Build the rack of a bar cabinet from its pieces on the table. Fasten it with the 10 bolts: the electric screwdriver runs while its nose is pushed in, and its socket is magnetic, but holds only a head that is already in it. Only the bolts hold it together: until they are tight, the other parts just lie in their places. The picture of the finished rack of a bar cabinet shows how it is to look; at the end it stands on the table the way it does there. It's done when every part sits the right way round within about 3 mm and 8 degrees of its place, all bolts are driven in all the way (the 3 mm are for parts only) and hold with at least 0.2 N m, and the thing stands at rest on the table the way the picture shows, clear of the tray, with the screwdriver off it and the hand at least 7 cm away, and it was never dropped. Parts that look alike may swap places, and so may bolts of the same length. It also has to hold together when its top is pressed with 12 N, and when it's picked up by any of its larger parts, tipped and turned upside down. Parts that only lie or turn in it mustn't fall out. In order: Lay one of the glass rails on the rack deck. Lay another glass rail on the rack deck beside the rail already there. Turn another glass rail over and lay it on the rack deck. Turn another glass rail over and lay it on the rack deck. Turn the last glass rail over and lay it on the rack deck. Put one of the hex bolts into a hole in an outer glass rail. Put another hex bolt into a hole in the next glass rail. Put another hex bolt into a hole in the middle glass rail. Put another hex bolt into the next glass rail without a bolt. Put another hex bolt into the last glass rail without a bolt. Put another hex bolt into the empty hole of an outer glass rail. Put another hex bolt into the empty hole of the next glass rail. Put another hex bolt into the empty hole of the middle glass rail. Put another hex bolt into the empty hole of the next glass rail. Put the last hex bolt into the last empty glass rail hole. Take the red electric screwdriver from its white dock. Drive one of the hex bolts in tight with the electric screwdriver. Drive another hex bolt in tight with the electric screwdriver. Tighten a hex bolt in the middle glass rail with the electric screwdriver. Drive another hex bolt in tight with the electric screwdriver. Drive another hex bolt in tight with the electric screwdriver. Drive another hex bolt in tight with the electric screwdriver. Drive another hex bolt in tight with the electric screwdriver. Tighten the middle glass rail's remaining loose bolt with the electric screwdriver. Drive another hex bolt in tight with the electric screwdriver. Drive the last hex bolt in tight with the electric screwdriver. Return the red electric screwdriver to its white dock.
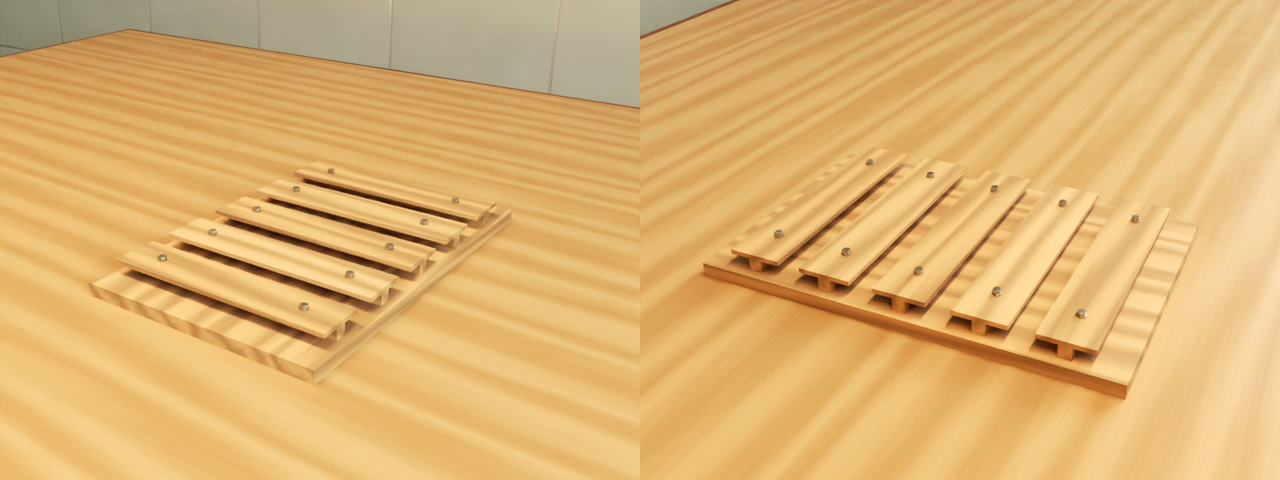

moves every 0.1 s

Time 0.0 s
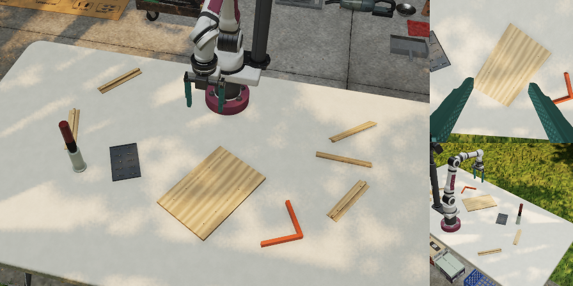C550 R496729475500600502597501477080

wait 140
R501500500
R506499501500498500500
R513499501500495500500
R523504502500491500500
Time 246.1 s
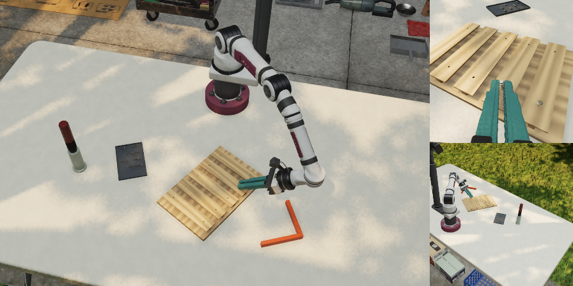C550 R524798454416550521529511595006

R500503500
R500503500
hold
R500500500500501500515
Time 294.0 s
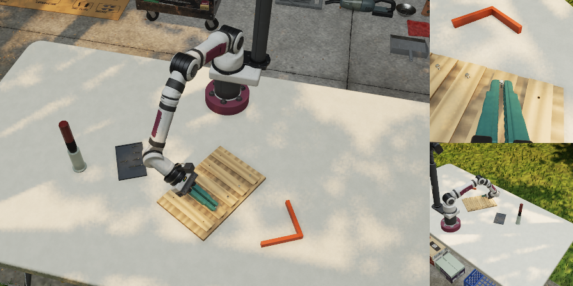C550 R503799434575557466455507411006

hold
R500500500500500500500
hold
hold
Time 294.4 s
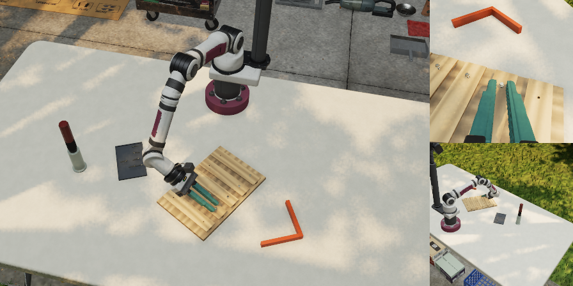C550 R503799434575557466455507411014

hold
hold
hold
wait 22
R500498500
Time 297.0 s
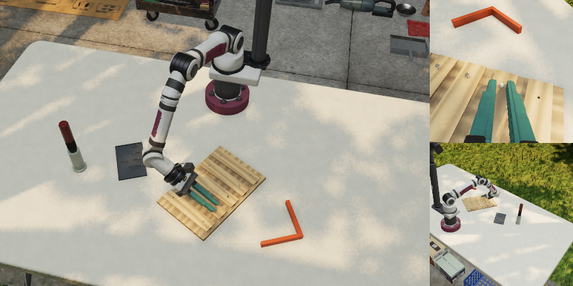C550 R503799434575557466455507411014

R501493500
R498488502500499502500
R489486508501497507500
R478487514501495512500
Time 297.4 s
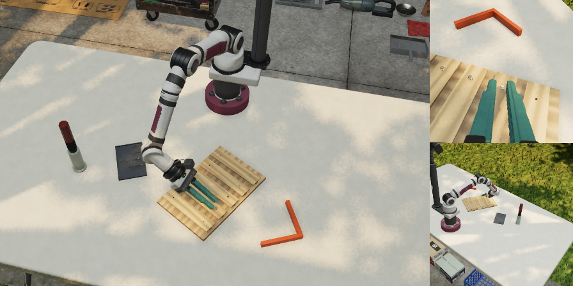C550 R501795436573560468456505410014

R471490518502494515500
R468494519502493517500
R467498520502492518500
R468500520502492518500
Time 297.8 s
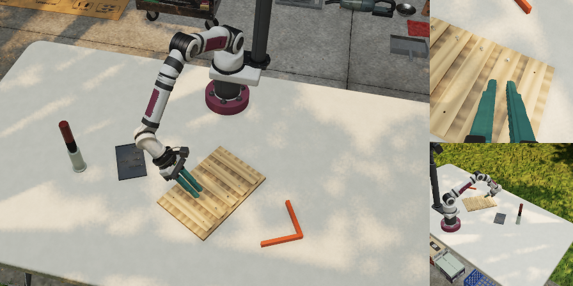C550 R489792443560576475464497407014

R468500521503492518500
R467500521503493519500
R467501521502493519500
R467501521502492518500
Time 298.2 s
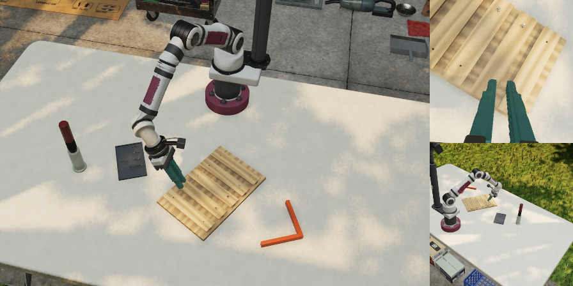C550 R476792452541590482475492404014

R466502520503492518500
R466503520503493519500
R467503520502493519500
R467503521502492519500
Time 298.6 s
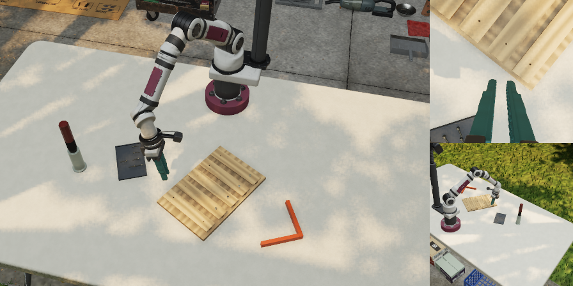C550 R462793461518598488488490401014

R468503521502493519500
R468503521503493519500
R467504521503493519500
R466505520502493519500
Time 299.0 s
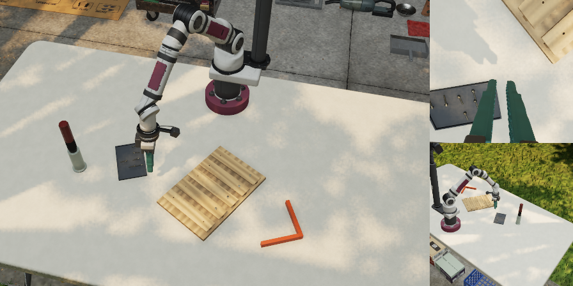C550 R449794469493599491500491400014

R466506520502493518500
R466506521503493518500
R467507521503493519500
R469509520502493519500
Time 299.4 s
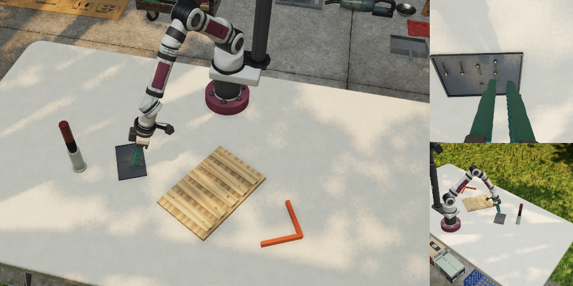C550 R435797478469595492512496401014

R473510517501494516500
R479510512501495512500
R488510507501497508500
R494509503
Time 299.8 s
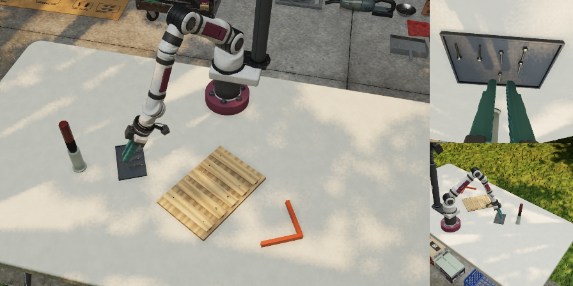C550 R427801484454588491520500402014

hold
hold
hold
hold
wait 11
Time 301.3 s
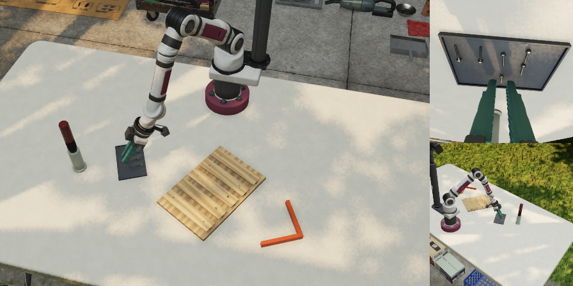C550 R426803484453588491520501402014

R500502500
R500505501
R500505501
R500504500
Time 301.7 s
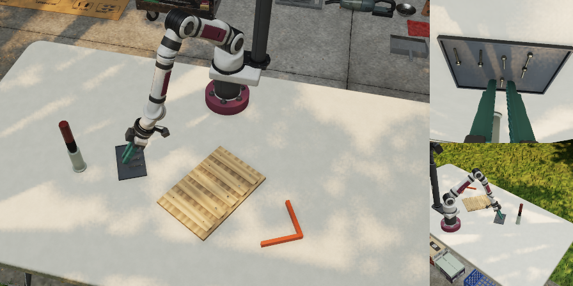C550 R426804484453588491520501402014

R500503500
R500503500
hold
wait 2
R500500500500500500486
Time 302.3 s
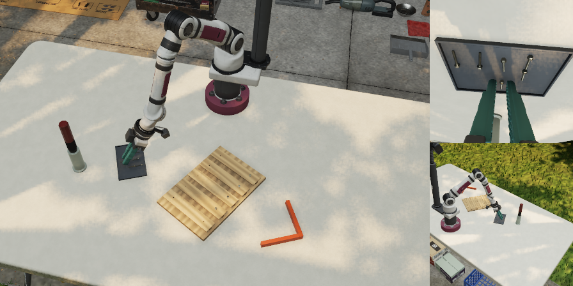C550 R426805484453588491520501402014

hold
hold
hold
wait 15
R500499500
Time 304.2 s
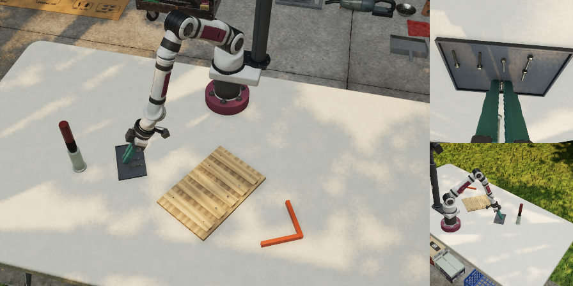C550 R426805484453588491520501402006

R501494500
R503488498500500499500
R510485492499503494500
R518485486498506489500
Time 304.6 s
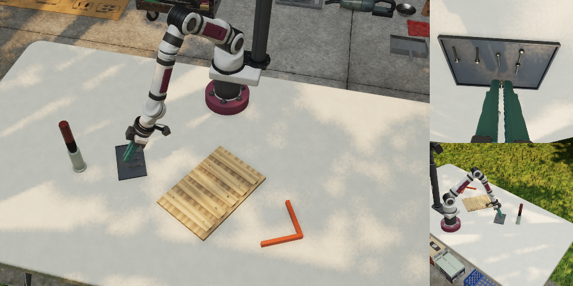C550 R429800482457590492517499401006

R525486480497507486500
R528489477496508483500
R529491475496508482500
R529492474495508482500
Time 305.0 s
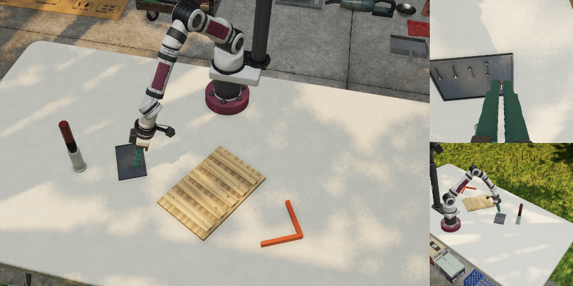C550 R440795473477597491504492400006

R529493473495508482500
R529494473496508482500
R529495474496508481500
R528495475495508482500
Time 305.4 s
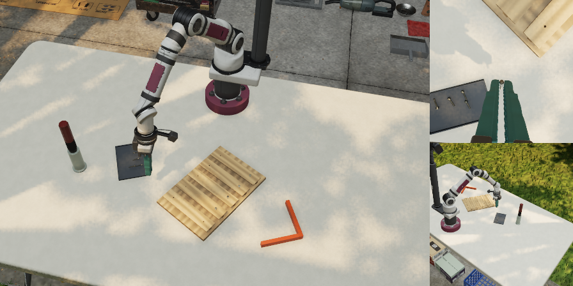C550 R452792462501599487489487401006

R528495475495508482500
R527495475496508482500
R528496475496509482500
R528497475496509482500
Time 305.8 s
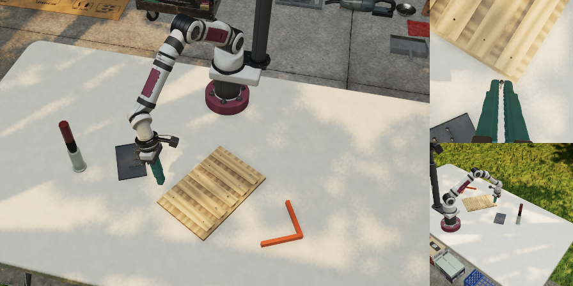C550 R463790451523595480474486405006

R528498476495509482500
R527498476495509482500
R527500476496509482500
R527501476496508482500
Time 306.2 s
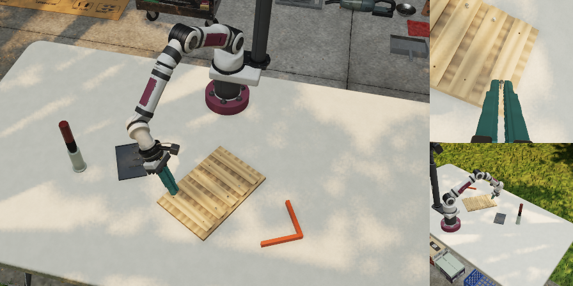C550 R474790441542586471459489409006

R527501477495508482500
R527501477495509482500
R527502477496509483500
R527503477496509483500
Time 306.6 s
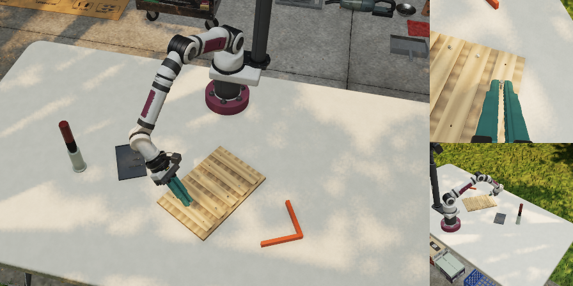C550 R485790431557572460447496415006

R526505478496509483500
R524507480497508484500
R518509485498506489500
R511510492498504493500
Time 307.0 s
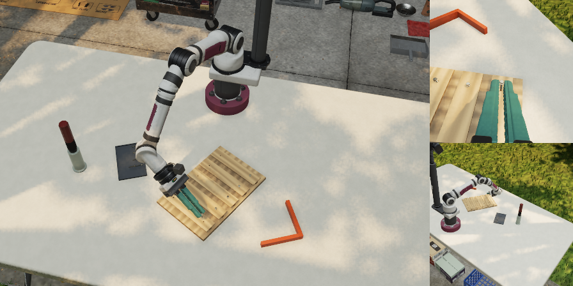C550 R493793424565558452439503421006

R505509497
R501508500
R500505500
hold
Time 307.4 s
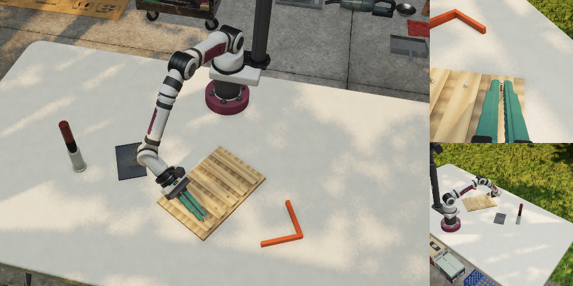C550 R494796424566557450438504422006

hold
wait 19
R500502500
R500503500
R500503500
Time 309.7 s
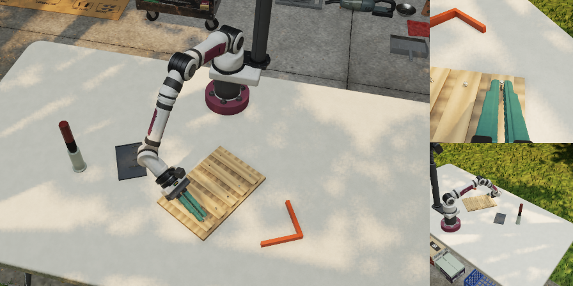C550 R494797424566557451438504422006

R500502500
R500502500
R500502500
R499502500
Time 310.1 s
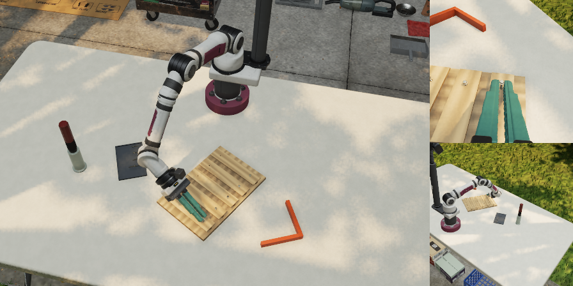C550 R494798424566557451438504422006

R499502500
R500502500
R500503500
hold
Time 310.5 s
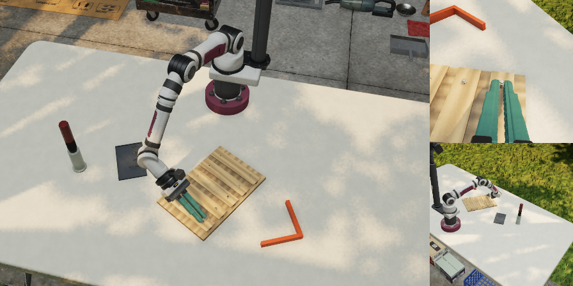C550 R494799424566557451438504422006

R500501500500500500514
R500500500500500500508
hold
hold
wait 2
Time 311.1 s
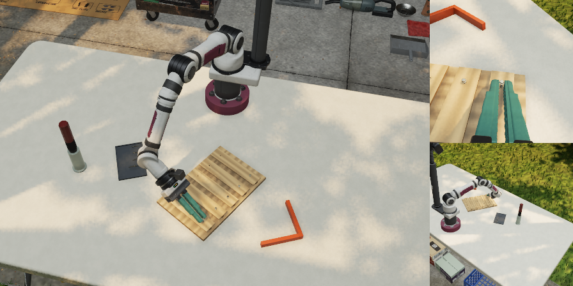C550 R494799424566557451438504422013

hold
hold
hold
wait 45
R500495500
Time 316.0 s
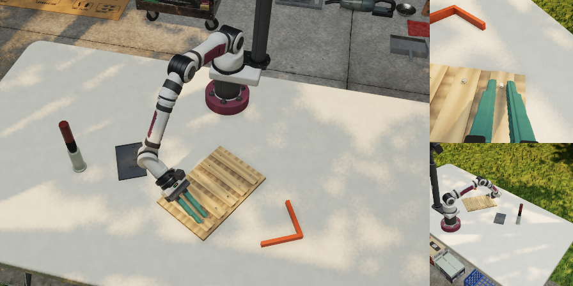C550 R494799424566557451438504422014

R499488501
R493485507501497505500
R485486514503494511500
R480490519504492515500
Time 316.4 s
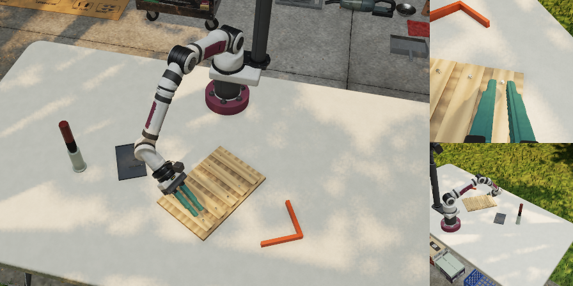C550 R490793428562564455442499419014

R478494521504491517500
R478497522504491518500
R478498523504491518500
R477499523504491518500
